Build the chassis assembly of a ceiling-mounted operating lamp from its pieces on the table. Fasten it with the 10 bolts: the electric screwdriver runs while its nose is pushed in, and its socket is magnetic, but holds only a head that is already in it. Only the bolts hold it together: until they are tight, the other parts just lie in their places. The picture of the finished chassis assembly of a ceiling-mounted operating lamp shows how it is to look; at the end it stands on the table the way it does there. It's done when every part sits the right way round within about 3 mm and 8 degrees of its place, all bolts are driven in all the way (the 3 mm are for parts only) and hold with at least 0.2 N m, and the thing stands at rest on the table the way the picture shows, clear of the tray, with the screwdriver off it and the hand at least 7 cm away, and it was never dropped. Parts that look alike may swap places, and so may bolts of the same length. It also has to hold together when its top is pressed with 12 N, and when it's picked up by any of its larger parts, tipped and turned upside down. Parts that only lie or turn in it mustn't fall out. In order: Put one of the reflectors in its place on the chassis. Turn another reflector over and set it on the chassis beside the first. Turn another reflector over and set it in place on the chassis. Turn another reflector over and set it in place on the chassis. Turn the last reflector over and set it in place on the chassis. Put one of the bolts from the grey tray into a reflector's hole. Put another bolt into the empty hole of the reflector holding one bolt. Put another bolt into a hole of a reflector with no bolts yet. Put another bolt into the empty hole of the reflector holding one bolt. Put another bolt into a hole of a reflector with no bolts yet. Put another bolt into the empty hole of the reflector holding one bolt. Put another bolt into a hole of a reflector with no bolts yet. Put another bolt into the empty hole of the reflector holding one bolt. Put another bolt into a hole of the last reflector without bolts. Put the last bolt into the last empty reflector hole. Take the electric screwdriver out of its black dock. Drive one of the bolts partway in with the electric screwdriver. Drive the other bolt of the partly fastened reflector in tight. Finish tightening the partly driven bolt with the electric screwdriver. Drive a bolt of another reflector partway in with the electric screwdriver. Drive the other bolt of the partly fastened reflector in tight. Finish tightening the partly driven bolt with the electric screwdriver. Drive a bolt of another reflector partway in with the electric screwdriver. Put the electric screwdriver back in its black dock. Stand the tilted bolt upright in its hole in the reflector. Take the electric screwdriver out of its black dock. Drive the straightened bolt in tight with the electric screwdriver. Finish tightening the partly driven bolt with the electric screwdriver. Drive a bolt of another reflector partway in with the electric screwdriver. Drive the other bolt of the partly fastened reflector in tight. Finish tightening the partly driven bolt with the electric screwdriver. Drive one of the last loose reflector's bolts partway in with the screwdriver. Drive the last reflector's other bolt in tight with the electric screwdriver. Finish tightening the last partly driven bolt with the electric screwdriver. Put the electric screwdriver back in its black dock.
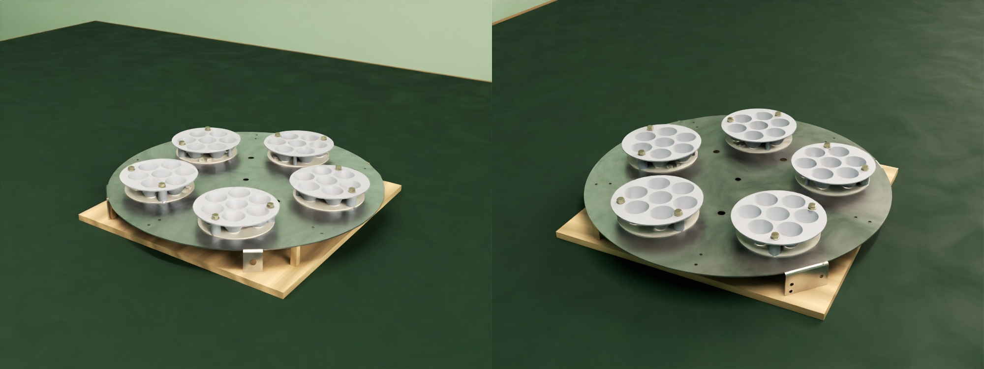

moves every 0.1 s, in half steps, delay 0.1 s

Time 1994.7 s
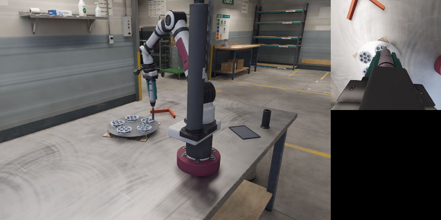C519 R486586549510599508563500422033

hold
hold
hold
hold
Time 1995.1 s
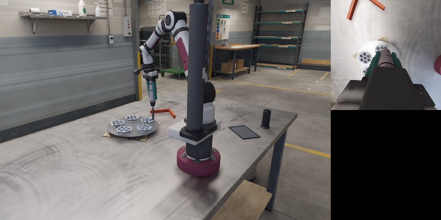C519 R486586549510599508563500422033

hold
hold
hold
hold
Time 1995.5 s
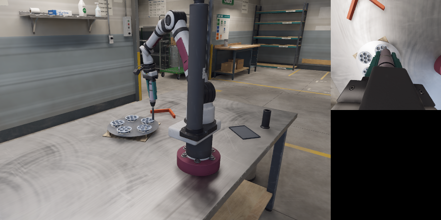C519 R486586549510599508563500422033

hold
hold
hold
hold
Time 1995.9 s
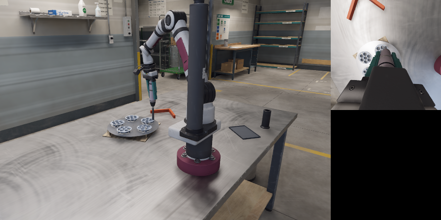C519 R486586549510599508563500422033

hold
hold
hold
hold
